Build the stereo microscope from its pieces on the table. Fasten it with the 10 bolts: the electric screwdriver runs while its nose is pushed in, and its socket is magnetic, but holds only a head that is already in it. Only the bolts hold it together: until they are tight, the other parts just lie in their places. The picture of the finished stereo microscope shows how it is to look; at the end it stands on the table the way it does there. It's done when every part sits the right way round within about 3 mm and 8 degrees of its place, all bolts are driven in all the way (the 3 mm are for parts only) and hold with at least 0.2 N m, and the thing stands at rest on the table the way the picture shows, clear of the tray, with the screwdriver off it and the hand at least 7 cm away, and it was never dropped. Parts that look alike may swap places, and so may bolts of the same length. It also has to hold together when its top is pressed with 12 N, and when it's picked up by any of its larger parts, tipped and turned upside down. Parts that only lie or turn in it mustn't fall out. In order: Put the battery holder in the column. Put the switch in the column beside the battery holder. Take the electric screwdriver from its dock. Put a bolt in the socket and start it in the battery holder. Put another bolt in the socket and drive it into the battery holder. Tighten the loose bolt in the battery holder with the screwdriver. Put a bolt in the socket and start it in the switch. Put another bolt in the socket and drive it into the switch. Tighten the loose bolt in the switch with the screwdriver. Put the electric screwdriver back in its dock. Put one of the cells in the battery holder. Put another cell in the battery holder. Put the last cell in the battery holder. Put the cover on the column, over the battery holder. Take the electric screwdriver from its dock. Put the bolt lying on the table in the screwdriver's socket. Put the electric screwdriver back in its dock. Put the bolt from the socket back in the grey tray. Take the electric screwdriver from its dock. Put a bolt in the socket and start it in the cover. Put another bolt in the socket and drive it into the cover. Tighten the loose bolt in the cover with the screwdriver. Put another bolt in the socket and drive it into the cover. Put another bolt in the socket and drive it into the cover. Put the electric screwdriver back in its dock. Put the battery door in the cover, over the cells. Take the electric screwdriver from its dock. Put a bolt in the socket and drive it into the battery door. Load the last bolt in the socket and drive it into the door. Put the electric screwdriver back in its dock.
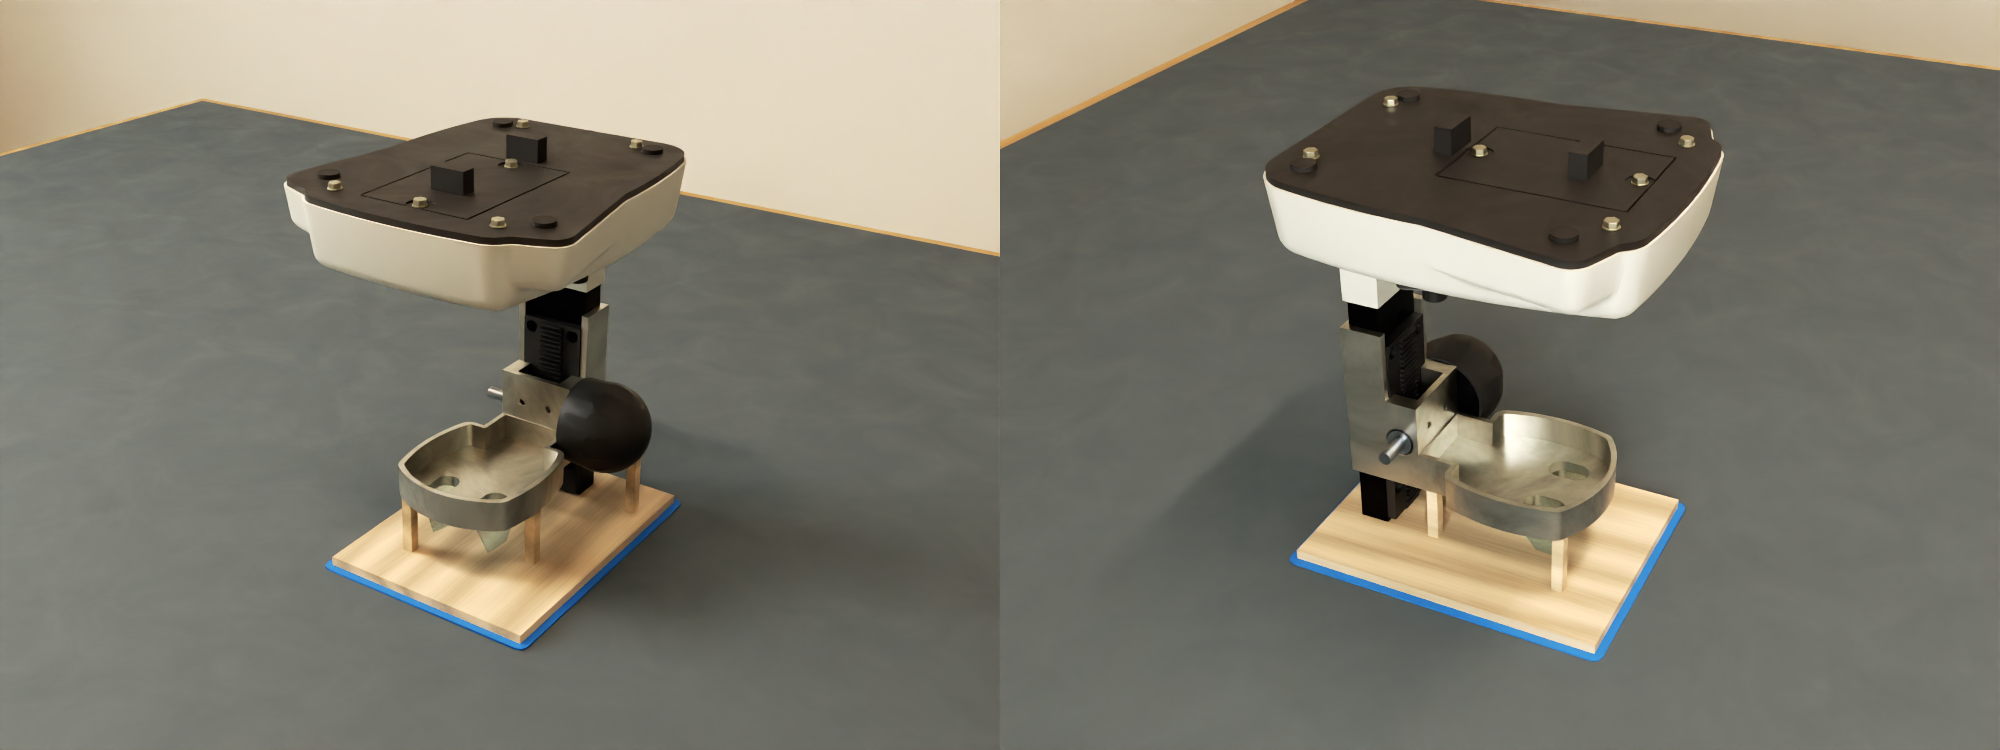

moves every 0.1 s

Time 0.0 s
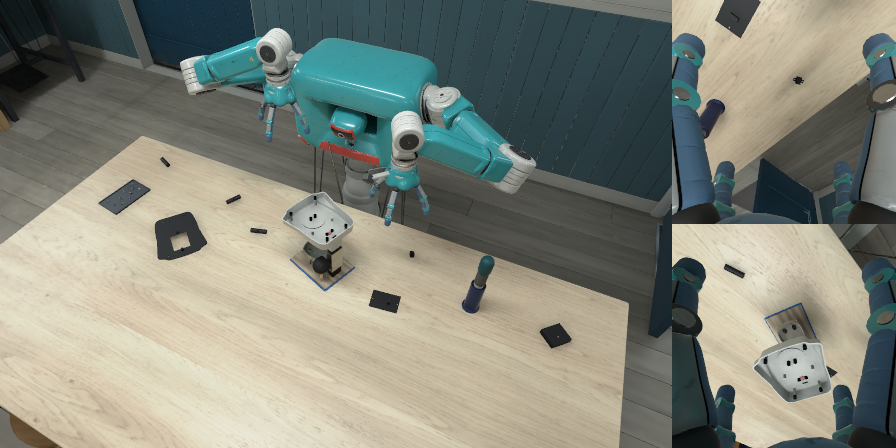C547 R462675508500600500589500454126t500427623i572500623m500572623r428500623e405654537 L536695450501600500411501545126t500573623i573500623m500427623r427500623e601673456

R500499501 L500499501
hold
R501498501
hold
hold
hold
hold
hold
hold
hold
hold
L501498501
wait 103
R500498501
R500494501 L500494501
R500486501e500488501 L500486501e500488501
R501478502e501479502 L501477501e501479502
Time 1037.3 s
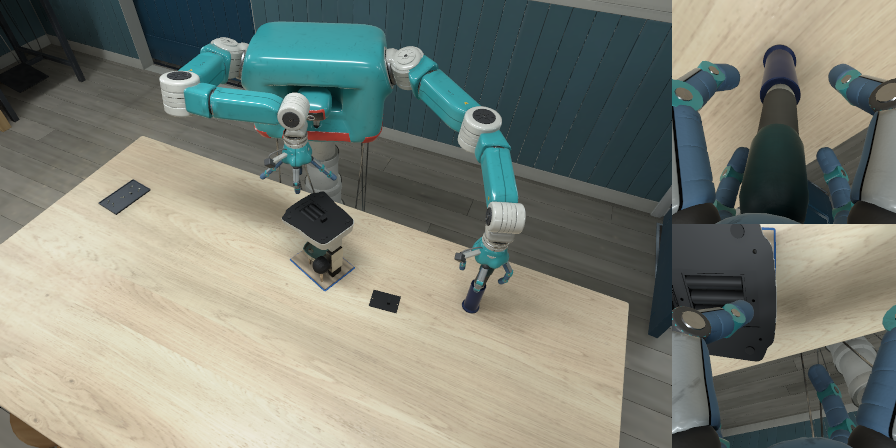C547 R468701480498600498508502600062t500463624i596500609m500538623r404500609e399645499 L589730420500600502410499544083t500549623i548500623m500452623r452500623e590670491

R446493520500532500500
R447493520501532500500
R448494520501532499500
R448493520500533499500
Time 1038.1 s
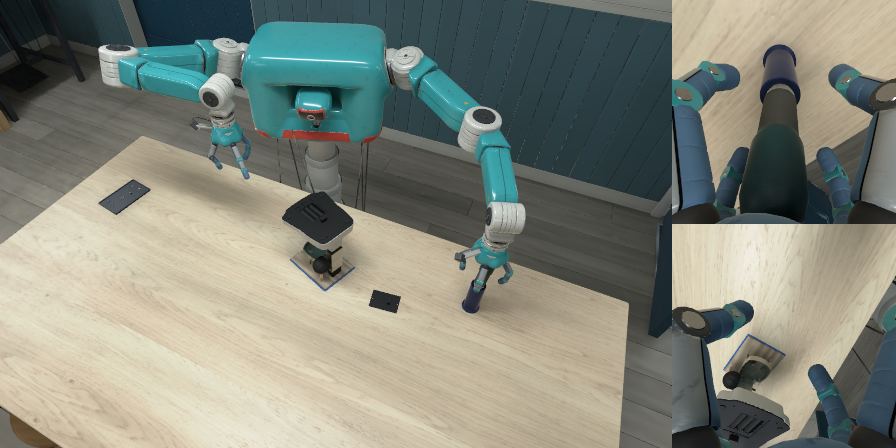C547 R425697495499600499584501554062t500463624i596500609m500538623r404500609e356639526 L589730420500600502410499544083t500549623i548500623m500452623r452500623e590670491

R450493519500532499500
R450490517500531499500
R451489515501530500500
R461492512501524500500
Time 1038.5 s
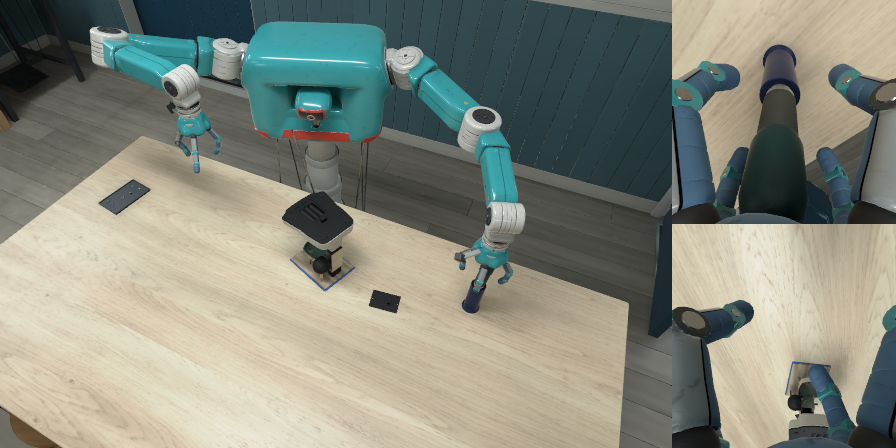C547 R402694503500600500600500509062t500463624i596500609m500538623r404500609e344638549 L589730420500600502410499544083t500549623i548500623m500452623r452500623e590670491

R474495508500516500500
R487497504500508501500
hold
R500498500
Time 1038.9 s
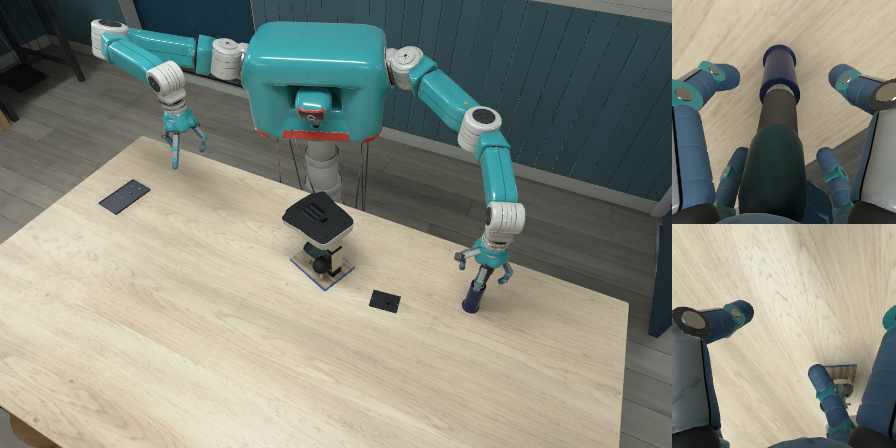C547 R393693505500600500599500489062t500463624i596500609m500538623r404500609e342638556 L589730420500600502410499544083t500549623i548500623m500452623r452500623e590670491

hold
hold
hold
hold
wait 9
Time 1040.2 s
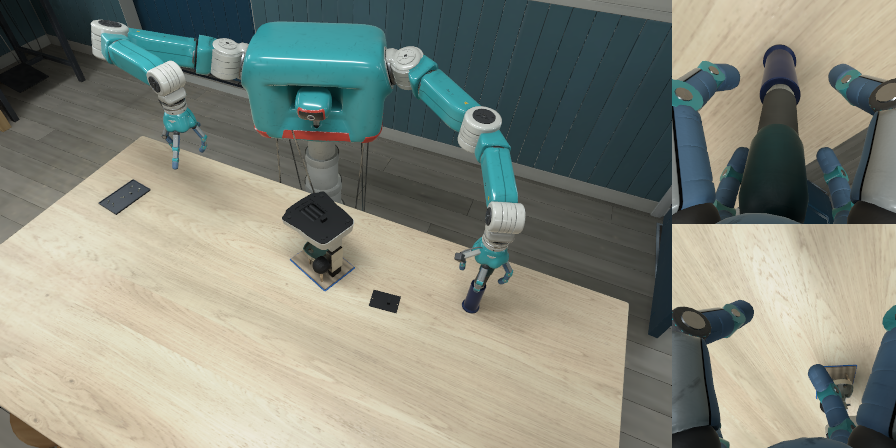C547 R393692505500600500599500489062t500463624i596500609m500538623r404500609e342638556 L589730420500600502410499544083t500549623i548500623m500452623r452500623e590670491

hold
hold
hold
hold
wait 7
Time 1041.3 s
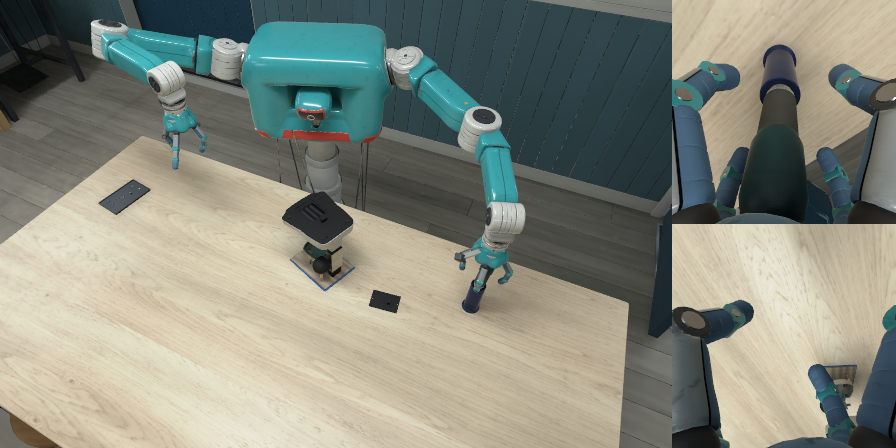C547 R393692505500600500599500489062t500463624i596500609m500538623r404500609e342638556 L589730420500600502410499544083t500549623i548500623m500452623r452500623e590670491

hold
hold
hold
hold
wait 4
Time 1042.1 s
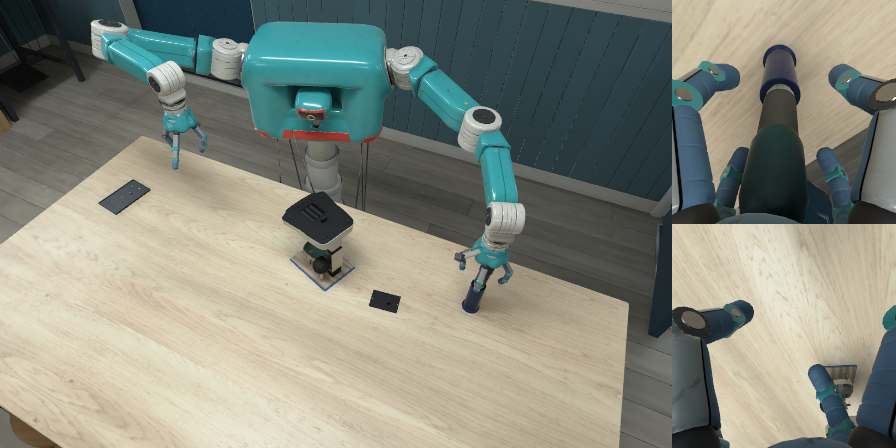C547 R393692505500600500599500489062t500463624i596500609m500538623r404500609e342638556 L589730420500600502410499544083t500549623i548500623m500452623r452500623e590670491

hold
hold
hold
hold
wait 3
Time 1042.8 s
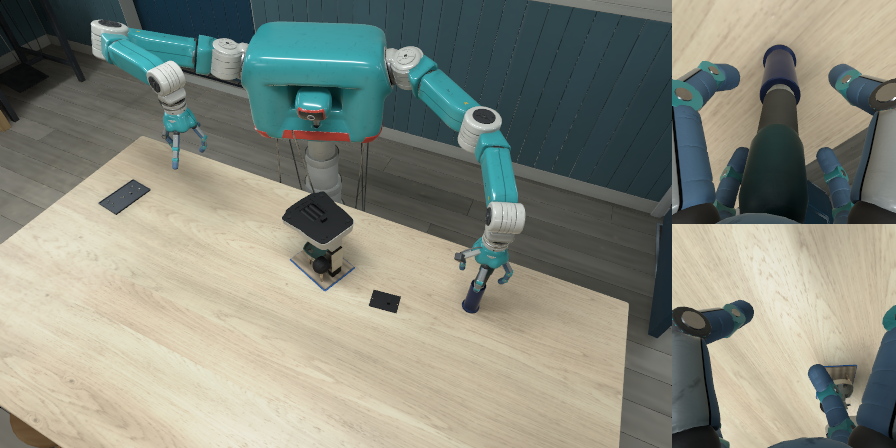C547 R393692505500600500599500489062t500463624i596500609m500538623r404500609e342638556 L589730420500600502410499544083t500549623i548500623m500452623r452500623e590670491

hold
hold
hold
hold
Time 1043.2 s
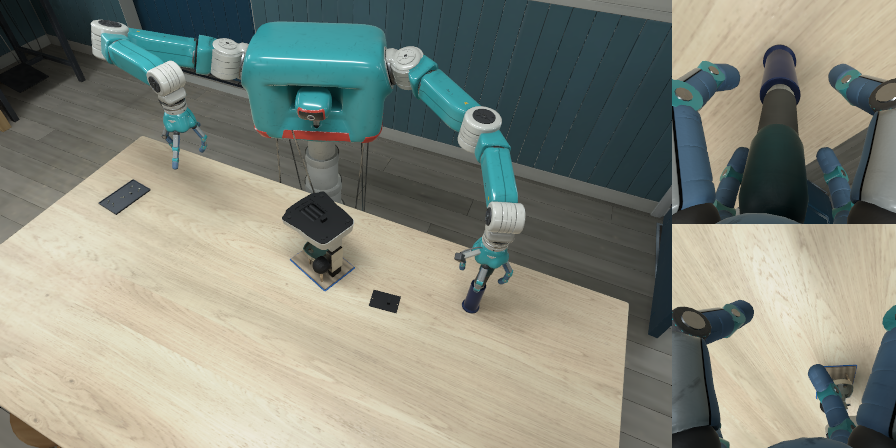C547 R393692505500600500599500489062t500463624i596500609m500538623r404500609e342638556 L589730420500600502410499544083t500549623i548500623m500452623r452500623e590670491

hold
hold
hold
hold
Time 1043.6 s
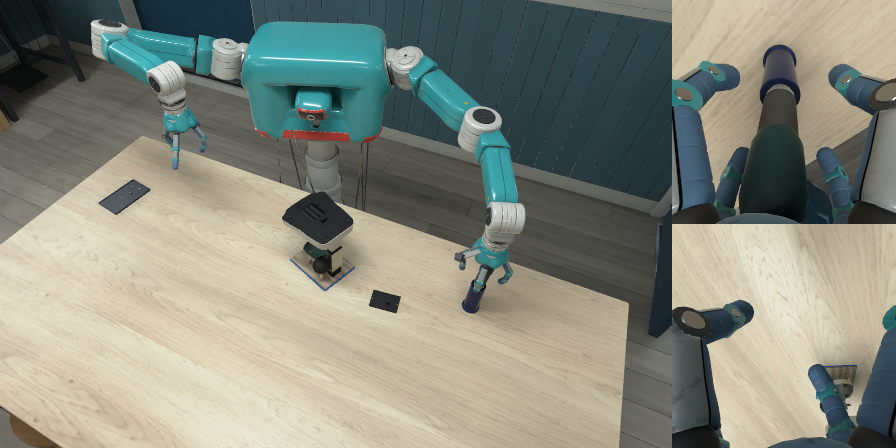C547 R393692505500600500599500489062t500463624i596500609m500538623r404500609e342638556 L589730420500600502410499544083t500549623i548500623m500452623r452500623e590670491

hold
hold
hold
hold
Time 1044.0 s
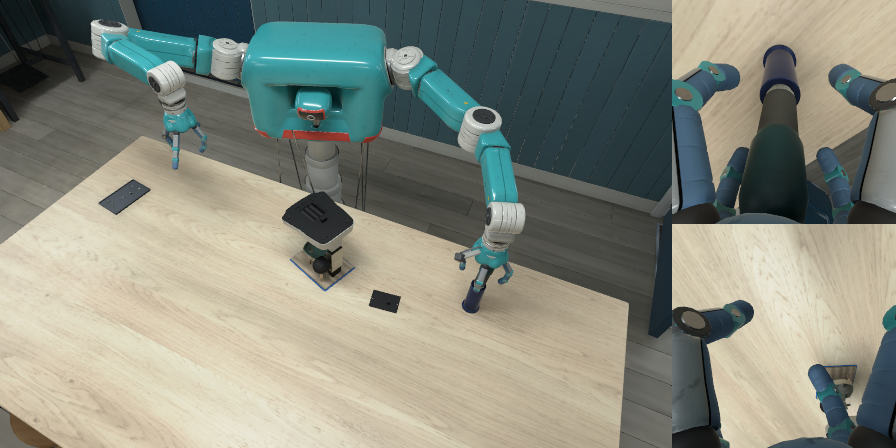C547 R393692505500600500599500489062t500463624i596500609m500538623r404500609e342638556 L589730420500600502410499544083t500549623i548500623m500452623r452500623e590670491

hold
hold
hold
hold
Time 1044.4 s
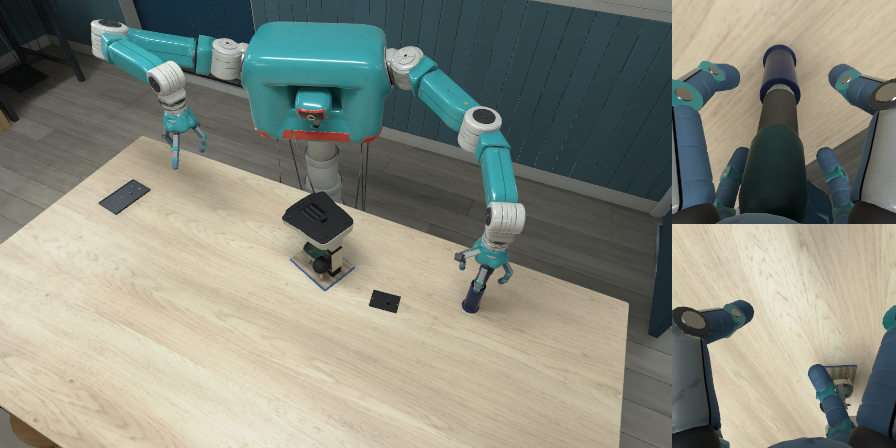C547 R393692505500600500599500489062t500463624i596500609m500538623r404500609e342638556 L589730420500600502410499544083t500549623i548500623m500452623r452500623e590670491

hold
hold
hold
hold
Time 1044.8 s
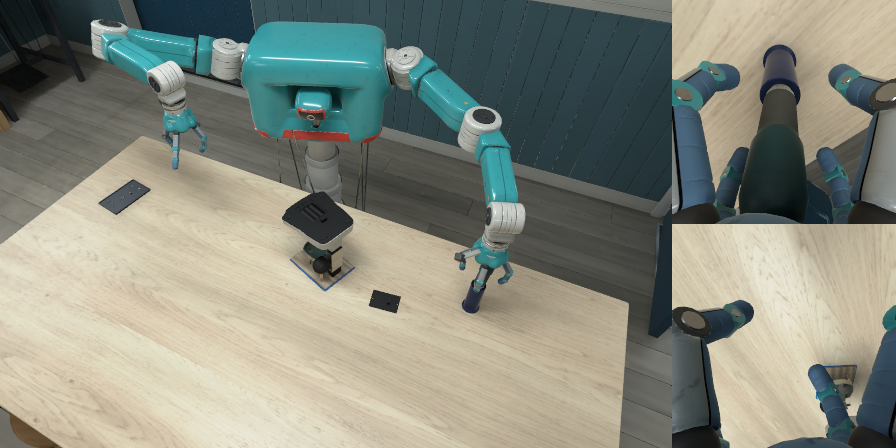C547 R393692505500600500599500489062t500463624i596500609m500538623r404500609e342638556 L589730420500600502410499544083t500549623i548500623m500452623r452500623e590670491

hold
hold
hold
hold
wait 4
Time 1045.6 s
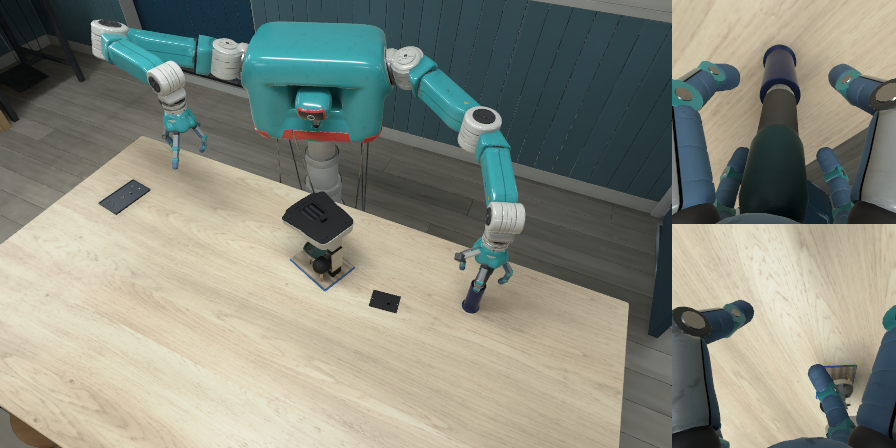C547 R393692505500600500599500489062t500463624i596500609m500538623r404500609e342638556 L589730420500600502410499544083t500549623i548500623m500452623r452500623e590670491

hold
hold
hold
hold
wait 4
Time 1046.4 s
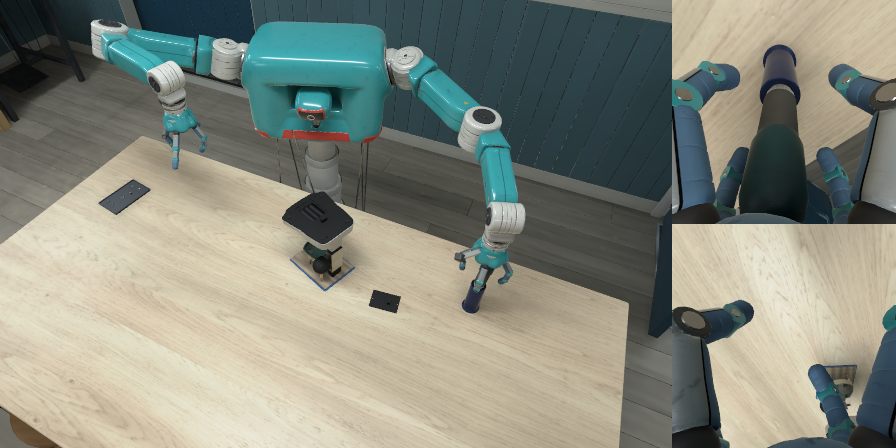C547 R393692505500600500599500489062t500463624i596500609m500538623r404500609e342638556 L589730420500600502410499544083t500549623i548500623m500452623r452500623e590670491

hold
hold
hold
hold
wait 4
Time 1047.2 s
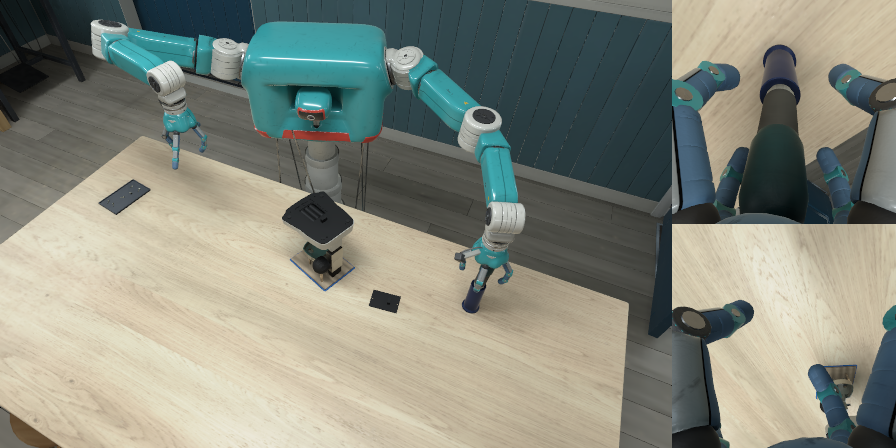C547 R393692505500600500599500489062t500463624i596500609m500538623r404500609e342638556 L589730420500600502410499544083t500549623i548500623m500452623r452500623e590670491

hold
hold
hold
hold
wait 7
